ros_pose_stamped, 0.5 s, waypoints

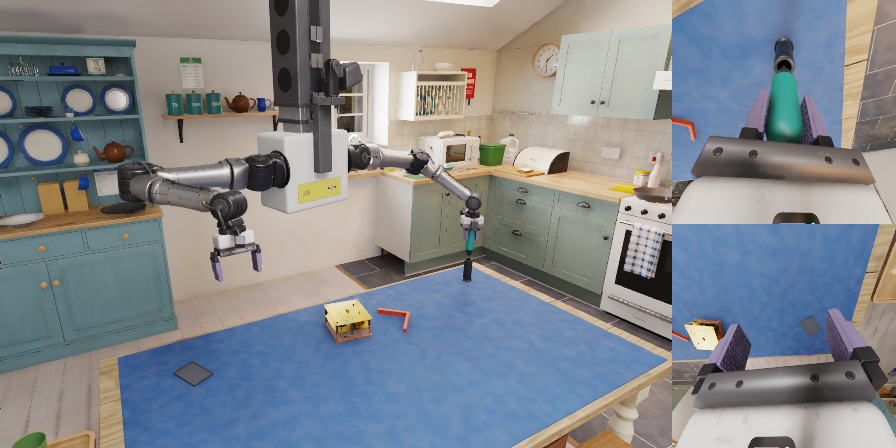R 330 -499 453, 17 -3 -98, -17 -99 0, 94. L 299 754 222, 1 0 -100, 71 71 1, 36. Base. Camera 1248 -1010 912, -69 65 -31, 69 73 -1
right_pose: {position: {x: 0.3298, y: -0.4991, z: 0.4533}, orientation: {x: 0.992, y: -0.086, z: 0.087, w: 0.009}}
right_gripper: {position: 0.0940}
left_pose: {position: {x: 0.2993, y: 0.7535, z: 0.2221}, orientation: {x: 0.381, y: 0.924, z: 0.002, w: 0.002}}
left_gripper: {position: 0.0363}
base: {forward: 0.0000, left: 0.0000, turn_left: 0.000}

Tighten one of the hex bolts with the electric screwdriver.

right_pose: {position: {x: 0.3299, y: -0.4989, z: 0.4532}, orientation: {x: 0.992, y: -0.086, z: 0.087, w: 0.009}}
left_pose: {position: {x: 0.2994, y: 0.7536, z: 0.2940}, orientation: {x: 0.382, y: 0.924, z: 0.001, w: 0.002}}
left_gripper: {position: 0.0000}
